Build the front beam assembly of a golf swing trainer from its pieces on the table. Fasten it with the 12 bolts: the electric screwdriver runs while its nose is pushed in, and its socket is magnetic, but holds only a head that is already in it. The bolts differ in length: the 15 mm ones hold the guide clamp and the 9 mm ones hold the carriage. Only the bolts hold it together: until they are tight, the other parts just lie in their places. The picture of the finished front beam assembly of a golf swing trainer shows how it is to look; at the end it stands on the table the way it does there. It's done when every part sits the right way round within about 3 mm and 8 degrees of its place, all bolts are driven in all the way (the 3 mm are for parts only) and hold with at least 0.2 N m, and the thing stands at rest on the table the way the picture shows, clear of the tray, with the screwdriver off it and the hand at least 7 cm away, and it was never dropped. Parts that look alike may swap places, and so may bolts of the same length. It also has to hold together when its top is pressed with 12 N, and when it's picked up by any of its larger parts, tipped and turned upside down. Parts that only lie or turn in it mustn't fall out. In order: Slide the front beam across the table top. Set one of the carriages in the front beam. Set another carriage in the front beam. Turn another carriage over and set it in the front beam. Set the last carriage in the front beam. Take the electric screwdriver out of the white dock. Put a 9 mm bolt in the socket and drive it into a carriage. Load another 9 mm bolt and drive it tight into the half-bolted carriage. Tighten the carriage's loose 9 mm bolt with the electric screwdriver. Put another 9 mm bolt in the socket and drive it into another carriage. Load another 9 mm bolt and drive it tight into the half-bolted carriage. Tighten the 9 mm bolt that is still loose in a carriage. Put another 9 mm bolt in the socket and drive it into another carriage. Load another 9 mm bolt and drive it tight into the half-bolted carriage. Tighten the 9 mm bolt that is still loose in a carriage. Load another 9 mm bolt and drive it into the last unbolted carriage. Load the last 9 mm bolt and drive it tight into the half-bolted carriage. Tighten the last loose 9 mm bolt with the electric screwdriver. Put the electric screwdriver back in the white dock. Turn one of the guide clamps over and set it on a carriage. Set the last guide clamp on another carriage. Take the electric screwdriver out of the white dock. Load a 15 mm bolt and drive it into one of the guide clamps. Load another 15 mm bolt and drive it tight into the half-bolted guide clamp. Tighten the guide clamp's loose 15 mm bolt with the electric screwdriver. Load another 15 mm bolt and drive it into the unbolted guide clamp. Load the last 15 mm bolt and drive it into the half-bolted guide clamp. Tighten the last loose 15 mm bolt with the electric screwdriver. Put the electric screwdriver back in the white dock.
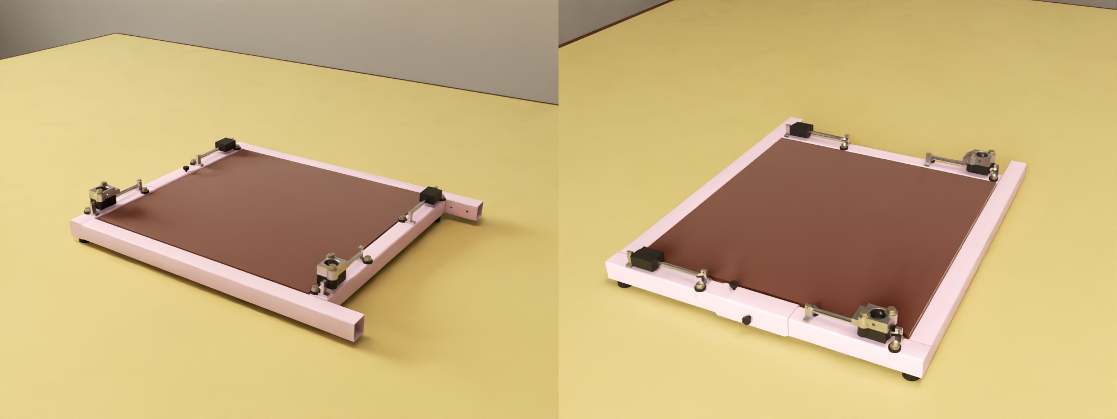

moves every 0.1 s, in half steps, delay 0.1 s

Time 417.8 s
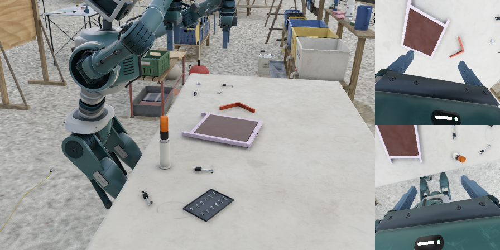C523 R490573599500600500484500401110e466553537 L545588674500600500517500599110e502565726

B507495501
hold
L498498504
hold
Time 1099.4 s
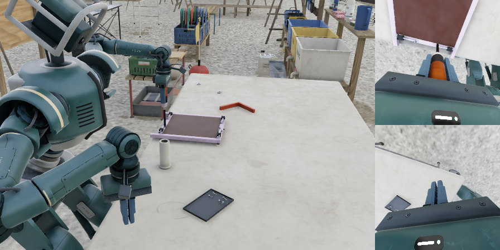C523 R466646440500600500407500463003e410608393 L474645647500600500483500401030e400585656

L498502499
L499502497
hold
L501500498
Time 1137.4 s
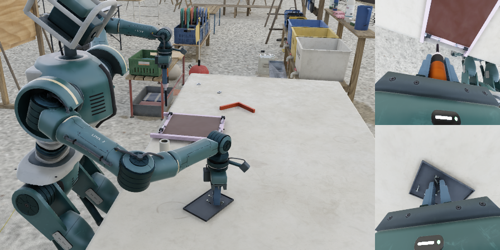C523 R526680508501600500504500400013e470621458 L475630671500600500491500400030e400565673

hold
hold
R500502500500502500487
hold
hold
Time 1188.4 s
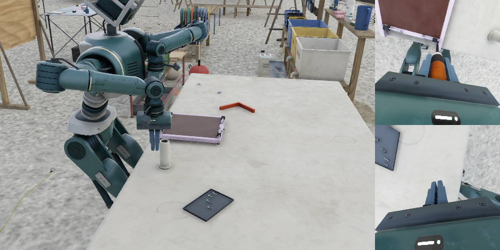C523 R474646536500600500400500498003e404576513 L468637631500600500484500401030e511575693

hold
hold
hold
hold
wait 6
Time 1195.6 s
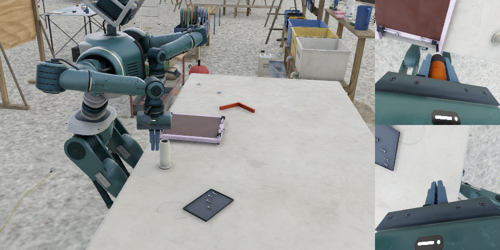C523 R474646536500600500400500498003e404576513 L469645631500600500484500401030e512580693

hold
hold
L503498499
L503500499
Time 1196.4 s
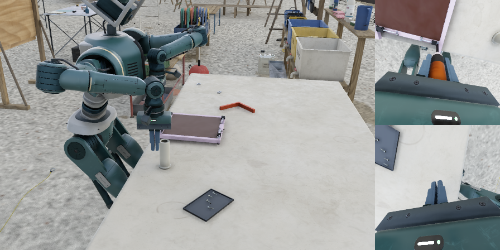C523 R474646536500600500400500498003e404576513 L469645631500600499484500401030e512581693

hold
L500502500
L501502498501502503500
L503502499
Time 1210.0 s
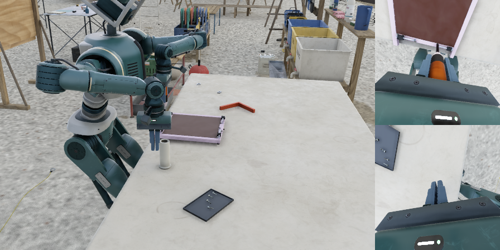C523 R474646536500600500400500498003e404577513 L475644647499600500484500401030e512589712

L501500503
hold
L499500502
L500500500
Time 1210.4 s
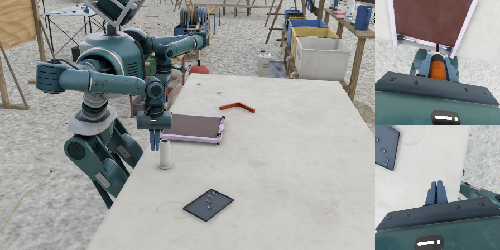C523 R474646536500600500400500498003e404577513 L475644647499600500484500401030e512589713

hold
L500500500
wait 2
Le503538495
hold
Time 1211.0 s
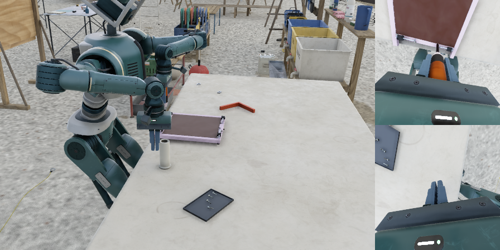C523 R474646536500600500400500498003e404576513 L475645647499600500484500401030e512592712

hold
L503500499
L500500500
hold
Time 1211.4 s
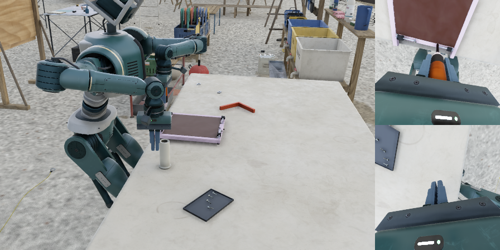C523 R474646536500600500400500498003e404575513 L475645647499600500484500401030e513594712

hold
L498500499
hold
L499500497
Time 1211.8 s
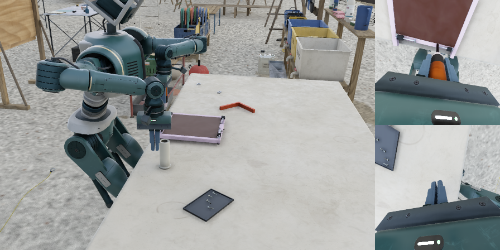C523 R474646536500600500400500498003e404575513 L475645647499600500484500401030e513594712

hold
L502500496
L503500499
hold
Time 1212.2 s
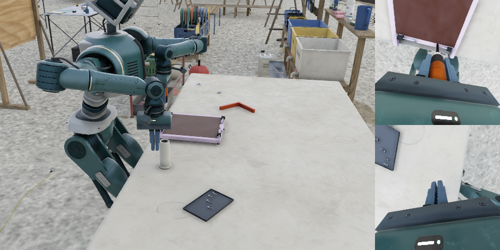C523 R474646536500600500400500498003e404575513 L475645647499600501484501401030e513594712

L502500501
L500500500
hold
hold
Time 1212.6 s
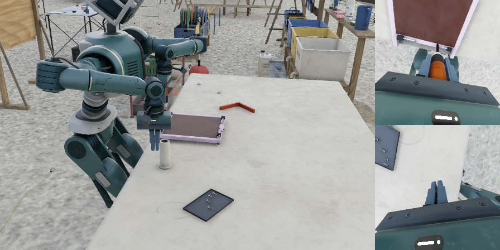C523 R474646536500600500400500498003e404575513 L475645647499600500484500401030e513594712

L500500500
hold
hold
hold
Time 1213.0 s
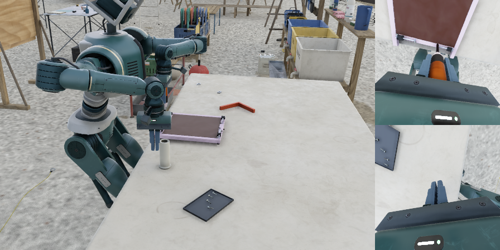C523 R474646536500600500400500498003e404575513 L475645647499600500484500401030e513594712

hold
hold
Le499528497
hold
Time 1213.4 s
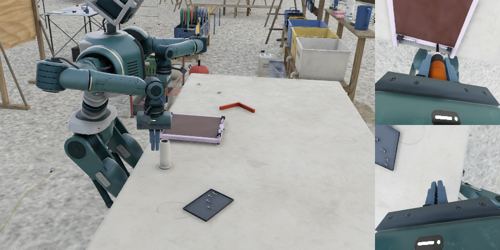C523 R474646536500600500400500498003e404575513 L475645647499600500484500401030e513596712

L500506500
L500512500
hold
hold
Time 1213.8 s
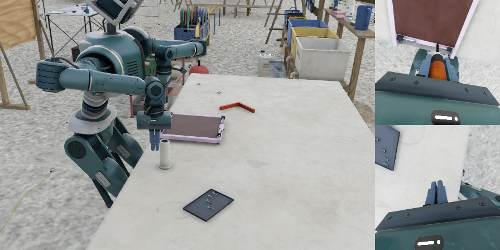C523 R474646536500600500400500498003e404575513 L475646647499600500484500401030e512598712

L500506500
hold
L500508500
hold
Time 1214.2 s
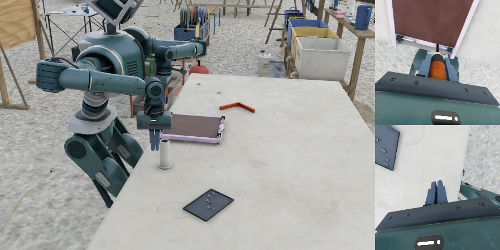C523 R474646536500600500400500498003e404575513 L475646647499600500484500401030e512598712

L500508500
hold
L500508500
L500508500
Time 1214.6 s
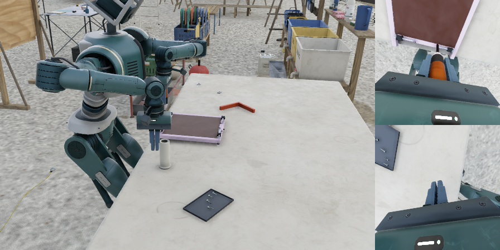C523 R474646536500600500400500498003e404575513 L475646647499600500484500401030e512598712

L500508500
L500508500
hold
L500508500
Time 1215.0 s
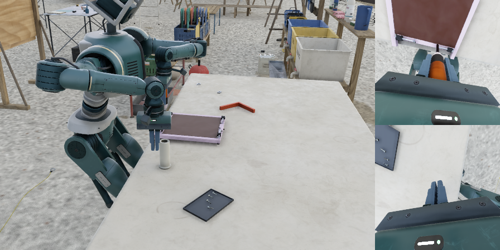C523 R474646536500600500400500498003e404575513 L475647647499600500484500401030e512599712

L500510500
hold
hold
hold
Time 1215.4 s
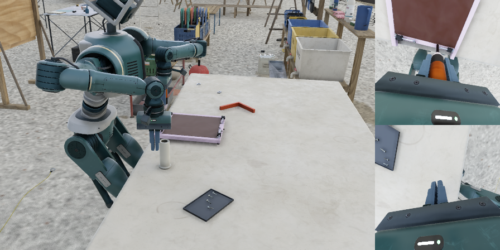C523 R474646536500600500400500498003e404575513 L475647647499600500484500401030e512599712

hold
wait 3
Le496530498
hold
hold
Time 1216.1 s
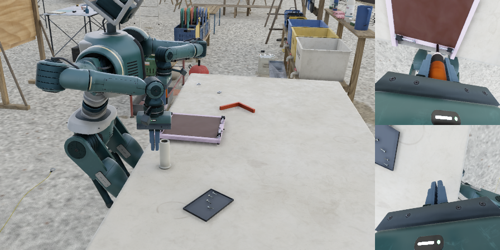C523 R474646536500600500400500498003e404575513 L475647647499600500484500401030e512602711

hold
hold
hold
hold
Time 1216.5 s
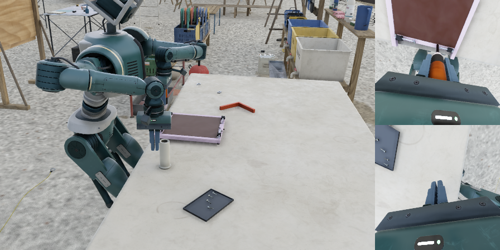C523 R474646536500600500400500498003e405575513 L475647647499600500484500401030e512602712

hold
hold
hold
hold
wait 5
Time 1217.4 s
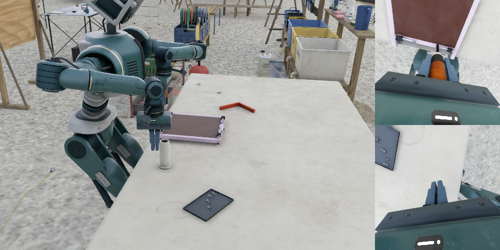C523 R474646536500600500400500498003e405575513 L475647647499600500484500401030e512602712

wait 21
L500508500
hold
L500504500500498500500
L500496500500494500500
L499488502500494500500
L499478502500496500500
L500466500500496500500
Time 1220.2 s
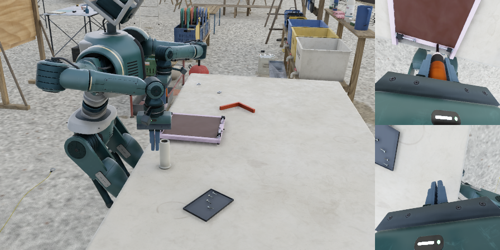C523 R474646536500600500400500498003e404575513 L475644647499600500487500401030e512600712

L499462497e502460496
Re500502500 L498464499e503446499
L499462502
L500460500
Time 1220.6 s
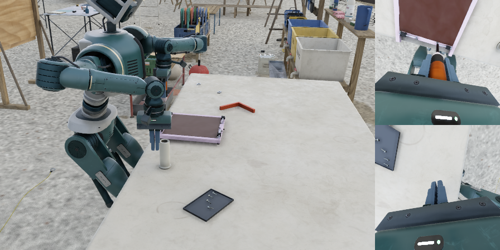C523 R474647536500600500400500498003e404576513 L475637647499600500489500401030e513592711

L501462498
L500474500
L501486498
hold
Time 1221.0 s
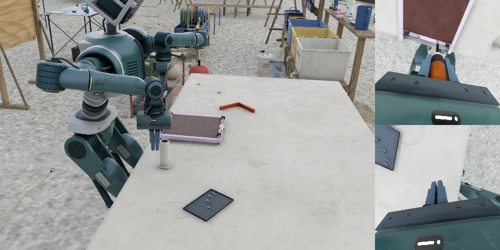C523 R474646536500600500400500498003e404575513 L475630647499600500489500401030e513588711

L500500500
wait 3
B500498500
B500493500
B500486500
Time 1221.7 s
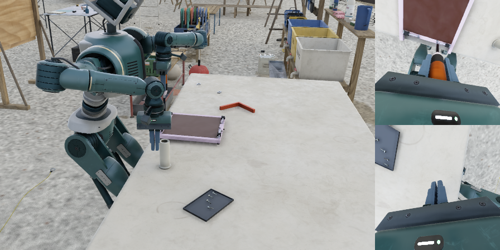C523 R474646535500600500400500498003e404576512 L475631646499600500489500401030e512588710

B500479500
B500474500
B500470500
B500467500
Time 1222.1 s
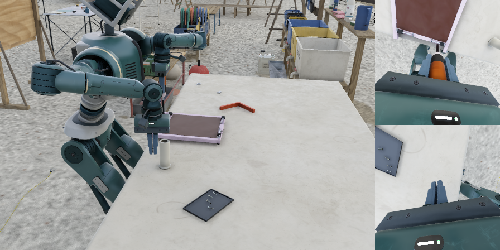C523 R473646527500600500400500498003e403576502 L473631637499600500489500401030e511588699

B500466500
B500466500
B501467500
B501469499
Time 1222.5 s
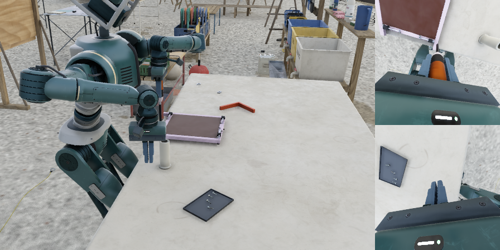C523 R471646512500600500400500498003e401576487 L471631623499600500489500401030e509588685

B500473499
B500477500
B500483500
B500490500
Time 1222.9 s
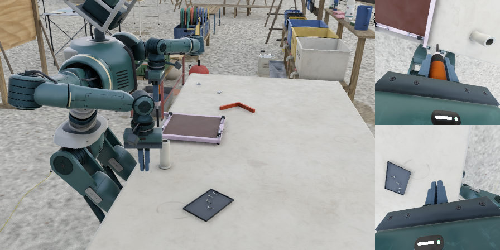C523 R469646501500600500400500498003e399576477 L470631611499600500488500401030e507588675

hold
hold
hold
hold
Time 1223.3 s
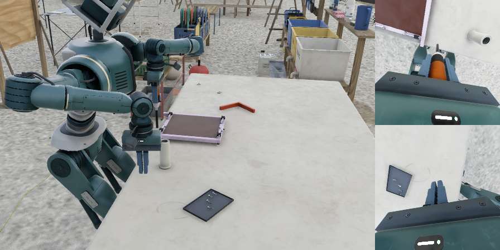C523 R469646499500600500400500498003e399576476 L470631610499600500488500401030e507588674

hold
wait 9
L501498498
L507498495
L516496488
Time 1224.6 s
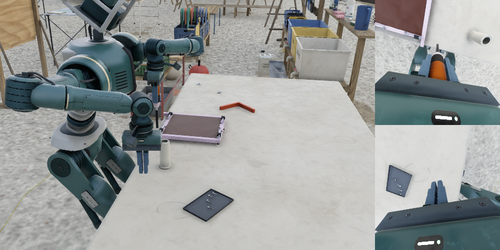C523 R469646499500600500400500498003e399576476 L470631610499600500488500401030e507588674

L532494474
L550492463e499482488
L568490455500502500500e499470488
L580488448
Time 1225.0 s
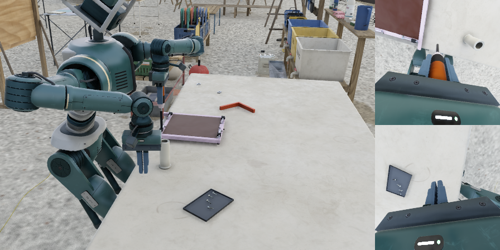C523 R469646499500600500400500498003e399575476 L478630604499600500488500401030e507585671

L585486444
L587484445
L585484444499502497500
L582488444
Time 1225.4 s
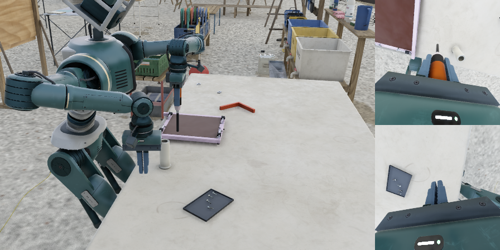C523 R469646499500600500400500498003e399575476 L496627592498600501487500401030e508583664

L574488442
L563484443
L532482449498502499500
L496482457
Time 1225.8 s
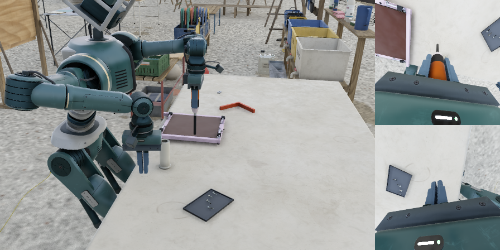C523 R469646499500600500400500498003e399575476 L511624580499600501487501401030e507582652

L454484464
L423484470
L407482475501502498500
L404478475
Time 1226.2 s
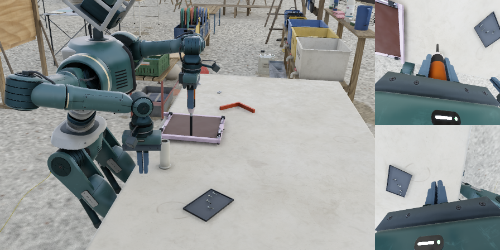C523 R469646499500600500400500498003e399575476 L500621573500600500486500401030e505579645

L413480476500502500500e483476468
L427482479e480462473
L450486487
L469488495
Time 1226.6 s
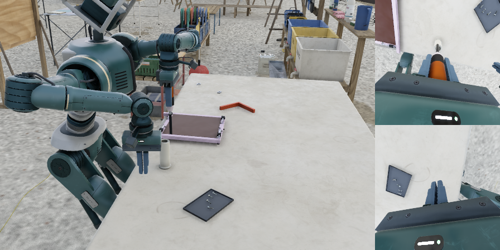C523 R469646499500600500400500498003e399575476 L483617568501600500484501401030e501573639

L485496499
hold
hold
hold
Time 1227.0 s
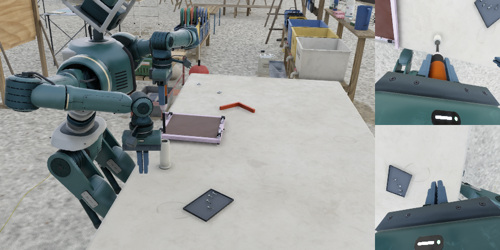C523 R469646499500600500400500498003e399575476 L480616568500600500484500401030e501572639

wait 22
L500502500
L501510503
L501524503
L499538502
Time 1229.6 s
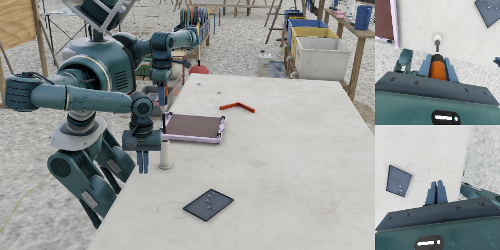C523 R469646499500600500400500498003e399575476 L480619568500600500484500401030e501574639

L499554502499500502500
L499566502
L500570500
L498570499
